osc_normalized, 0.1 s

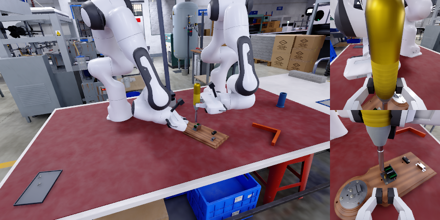R 390 -34 78, 0 91 -42, 100 0 0, 9. L 383 38 163, -26 -97 1, -97 26 0, 33. Camera 1099 -320 519, -87 22 -44, 28 96 -6

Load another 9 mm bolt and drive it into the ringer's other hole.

[-0.011, 0.030, -0.057, -0.014, -0.008, 0.003, 0.77, -0.006, 0.003, -0.028, 0.000, 0.000, 0.000, 1.00]
